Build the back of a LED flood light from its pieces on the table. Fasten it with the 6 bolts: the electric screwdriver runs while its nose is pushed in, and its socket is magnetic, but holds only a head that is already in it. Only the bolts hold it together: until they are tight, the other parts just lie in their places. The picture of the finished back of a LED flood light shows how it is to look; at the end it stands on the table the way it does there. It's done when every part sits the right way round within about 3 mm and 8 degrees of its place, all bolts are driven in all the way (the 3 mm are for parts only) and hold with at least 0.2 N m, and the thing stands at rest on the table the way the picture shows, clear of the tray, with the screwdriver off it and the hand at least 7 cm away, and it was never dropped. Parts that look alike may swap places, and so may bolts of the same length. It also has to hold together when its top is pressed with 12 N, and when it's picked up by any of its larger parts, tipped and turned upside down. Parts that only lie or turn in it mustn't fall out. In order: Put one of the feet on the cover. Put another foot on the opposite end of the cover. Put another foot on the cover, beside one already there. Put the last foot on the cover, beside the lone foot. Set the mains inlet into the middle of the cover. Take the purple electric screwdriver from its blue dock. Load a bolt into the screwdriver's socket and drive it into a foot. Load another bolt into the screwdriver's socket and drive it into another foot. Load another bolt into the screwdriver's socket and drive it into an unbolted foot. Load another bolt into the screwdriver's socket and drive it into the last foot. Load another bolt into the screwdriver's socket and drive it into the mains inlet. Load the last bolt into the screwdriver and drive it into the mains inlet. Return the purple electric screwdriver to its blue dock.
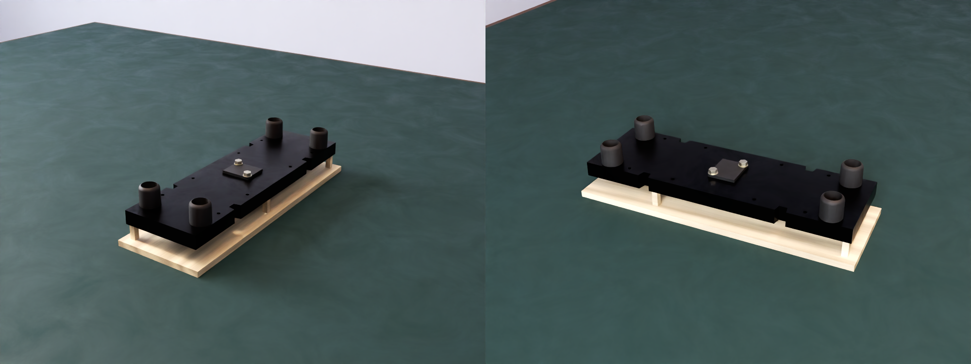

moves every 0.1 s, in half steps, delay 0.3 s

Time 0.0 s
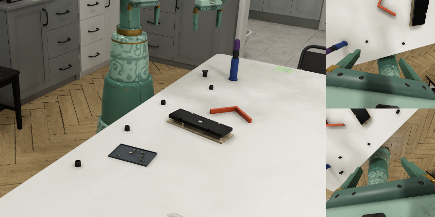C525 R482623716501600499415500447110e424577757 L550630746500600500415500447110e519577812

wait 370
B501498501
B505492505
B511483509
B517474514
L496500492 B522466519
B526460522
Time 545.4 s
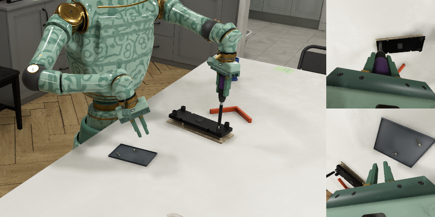C525 R487697618537593502410536476017e396645619 L560663644500600500445500584030e554623715

R448518467472478520500
R467528480482486515500
R482530492491494508500
R492524497
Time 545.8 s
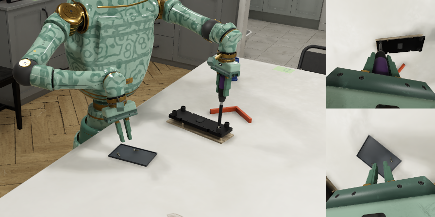C525 R472698608523595481414510450017e389641619 L560663644500600500445500584030e554623715

R498514499
hold
hold
hold
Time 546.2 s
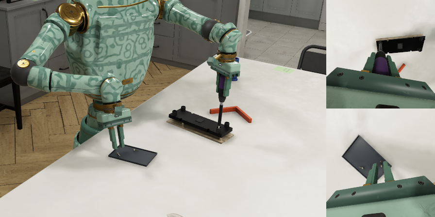C525 R468704604518595474418500443017e387642620 L560663644500600500445500584030e554623715

hold
hold
hold
hold
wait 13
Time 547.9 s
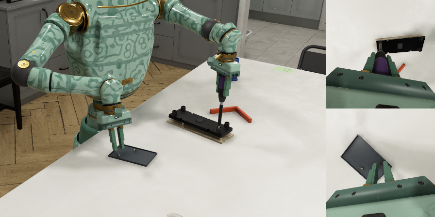C525 R468705604518595474417500444017e387642620 L560663644500600500445500584030e554623715

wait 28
L499498502
L498502499
L498504499
L498506499
L499504502
L499504502
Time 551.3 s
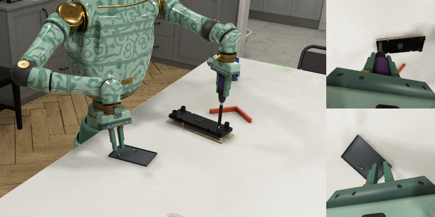C525 R468705604518595474417500444017e387642620 L560664644500600500445500584030e554623715

hold
L500502500
L500504500
L499498502
hold
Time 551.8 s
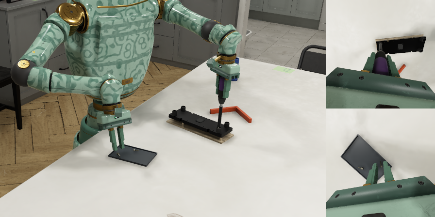C525 R468705605518595474417500444017e387642620 L560665644500600499445500584030e554624715

hold
hold
hold
hold
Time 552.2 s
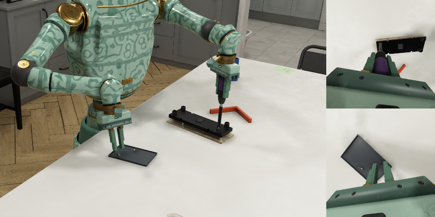C525 R468705604518595474417500444017e387642620 L560665644500600500445500584030e554624715

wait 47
L502498501
hold
L504498501
L502498501
L502498501
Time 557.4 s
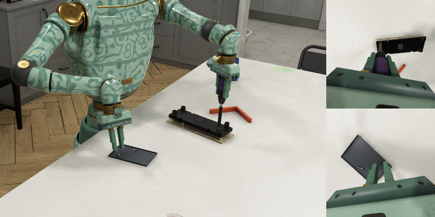C525 R468705604518595474417500444017e387642620 L560665644500600500445500584030e554624715

hold
L499500502
L496500501
L496500501
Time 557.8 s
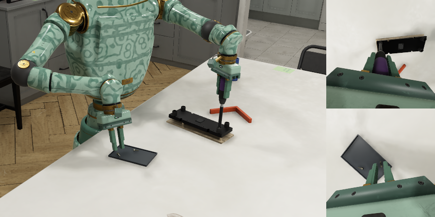C525 R468705604518595474417500444017e387642620 L560665644500600500445500584030e554624715

L497500501
L499502502
hold
L498502499
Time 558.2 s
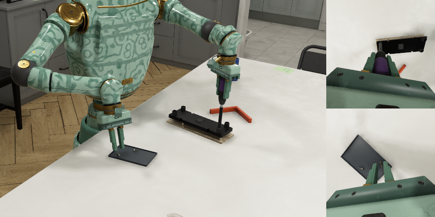C525 R468705604518595474417500444017e387642620 L560665644500600500445500584030e554624715

L498502499
L497504501
L499506502
hold
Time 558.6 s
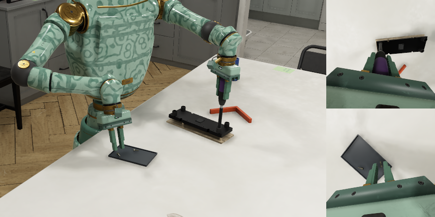C525 R468705604518595474417500444017e387642620 L560666644500600500445500584030e554625715

L499498502
hold
L500498500
hold
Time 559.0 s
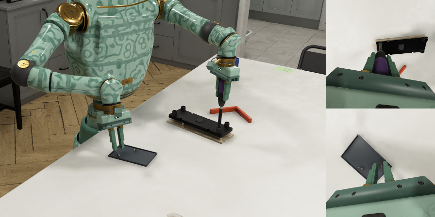C525 R468705605518595474417500444017e387642620 L560667644500600499445501584030e554625715

hold
hold
hold
hold
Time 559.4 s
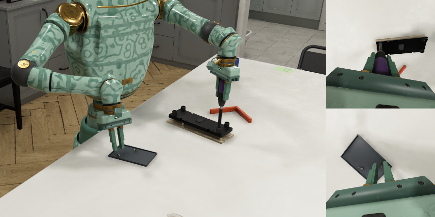C525 R468705605518595474417500444017e387642620 L560667644500600500445500584030e553625715

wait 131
L499500502
L499504502
L499508502
hold
L502508501
L502508501
L500508500
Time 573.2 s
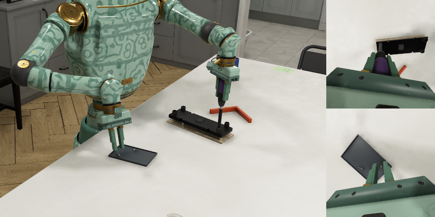C525 R468705605518595474417500444017e387642620 L560667644500600499445501584030e554626715

L500508500
L500510500
hold
hold
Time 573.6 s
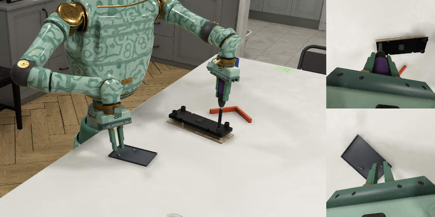C525 R468705605518595474417500444017e387642620 L560668644500600500445500584030e553626715

L499508502
L499510502
hold
hold
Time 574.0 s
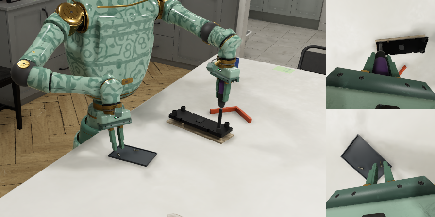C525 R468705605518595474417500444017e387642620 L560668644500600500445500584030e553626714

hold
L502510501
hold
hold
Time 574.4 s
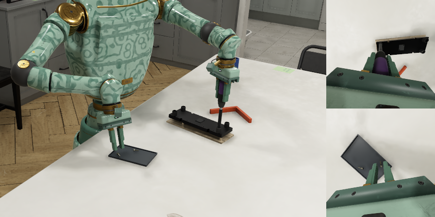C525 R468705605518595474417500444017e387642620 L560668644500600499445501584030e553626715

hold
hold
hold
hold
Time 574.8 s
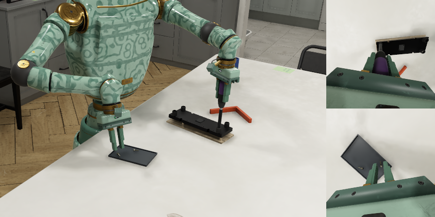C525 R468705605518595474417500444017e387642620 L560669644500600500445500584030e553626715

R500500500500500500503 L499508502
R500502500 L499510502
R500506500500500500495
R502512501
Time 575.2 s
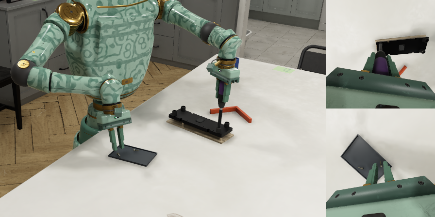C525 R468705605518595474417500444017e387642620 L560669644500600500445500584030e553626715

R502516501500498500500 L500510500
R502516501
R501514503 L500510500
R502512501
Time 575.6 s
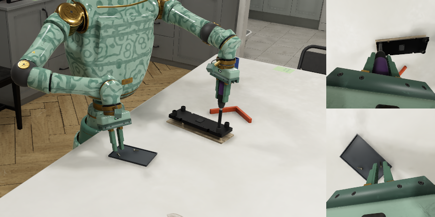C525 R468706604518595474417500444015e388643620 L560669644500600499445501584030e553626715

R500508500 L501510503
R500506500500500500503
L500510500
R502502501 L500512500
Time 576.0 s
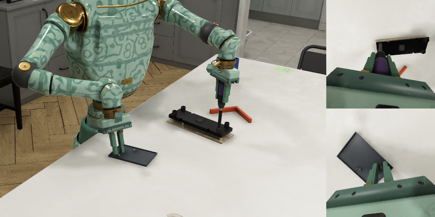C525 R468709605518595474418500443015e388644621 L560669644500600500445500584030e553626715

R500504500500500500496
hold
hold
R500500500500500500506
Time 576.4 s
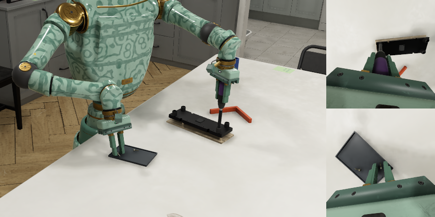C525 R468710605518595474418500443018e388645621 L560669644500600500445500584031e553627715

R500500500500500500490
R500500500500500500486
hold
hold
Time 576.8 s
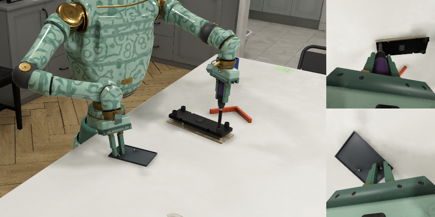C525 R468710605518595474418500443018e388645621 L560669644500600500445500584031e553627715

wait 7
R502500501
R503498503
R503498510
R506498515
R506502515
R505502510500500500515
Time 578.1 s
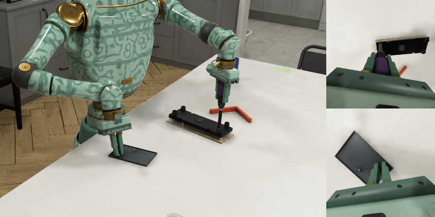C525 R468710605518595474418500443008e388645621 L560669644500600500445500584031e553627715

R502502505500500500508
hold
hold
R500500500
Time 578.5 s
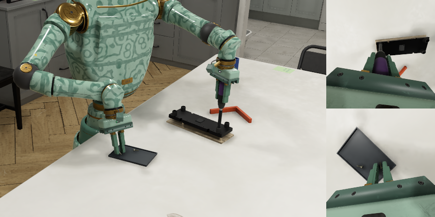C525 R469710608518595474418500443023e389646621 L560669644500600500445500584031e553627715

R500496500
R500492500501500503500
R501488498507500504500
R504486495512500508500
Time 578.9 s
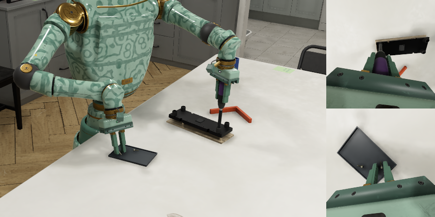C525 R469710608519595474418500443016e389646621 L560669644500600500445500584031e553627715

R504488493517500512500
R504490493522500516500
R504492495521500513500
R504494495514500509500
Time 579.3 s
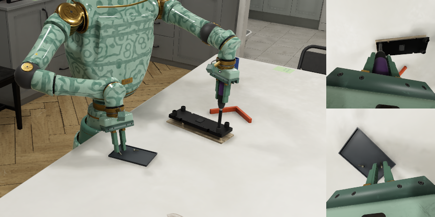C525 R469708607514597479418500443016e390644620 L560669644500600500445500584031e553627715

R503496499507500504500
hold
hold
hold
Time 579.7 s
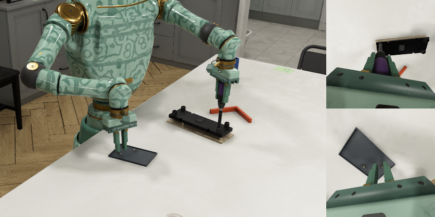C525 R470706607507599492418501443016e396643618 L560669644500600500445500584031e553627715

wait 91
R501500498502500501497
R501504498502498501507
R501508498500498500505
R501514498499498502500
R501518498499498502500
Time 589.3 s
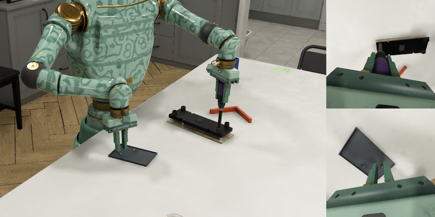C525 R470706607506600492418501443014e397643618 L560669644500600500445500584031e553627715

R502518501500498500500
R500514500
R500508500
R500506500
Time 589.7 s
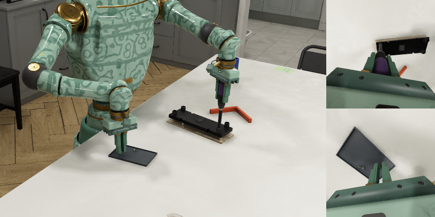C525 R470709606505600493419500442009e397644619 L560669644500600500445500584031e553627715

hold
R500504500
hold
hold
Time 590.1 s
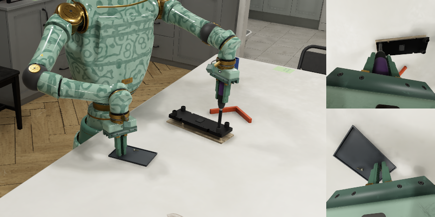C525 R470711606506600493419500441009e397645619 L560669644500600500445500584031e553627715

hold
R501502498500498500491
hold
R502502501500500500500
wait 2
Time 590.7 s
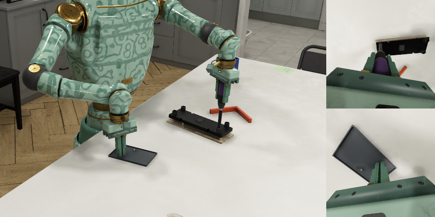C525 R470711606506600493419500441003e397645619 L560669644500600499445501584031e553627715

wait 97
R500494500
R504484501503502499500
R516472510508506494500
R529466520515514486500
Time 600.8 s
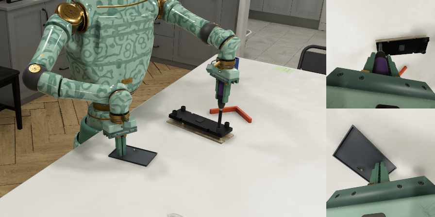C525 R470711606506600492419500441003e397645619 L560669644500600499445501584031e553627715

R551472536529524478500
R572480548539532471500
R588486559549538468500
R594484564555542470500
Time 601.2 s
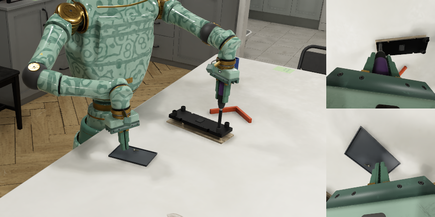C525 R474706609512599499416510447003e397644618 L560669644500600499445500584031e553627715

R598482565558544473500
R600482566558542478500
R598482565558540484500
R597480563556538490500
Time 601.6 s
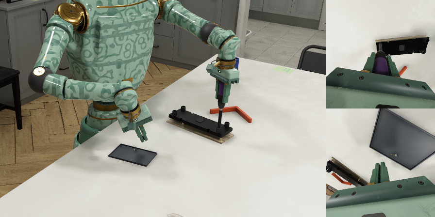C525 R492702622536589527411541481003e402648620 L560669644500600500445500584031e553627715

R595482562555536493500
R595482562554534497500
R593482561552530503500
R593482561550528509500
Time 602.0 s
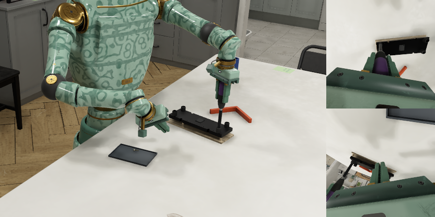C525 R513698636554570547416548525003e412655623 L560669644500600500445500584031e553627715

R594482559549528512500
R593484557545526515500
R584492552538522517500
R573504546530518517500
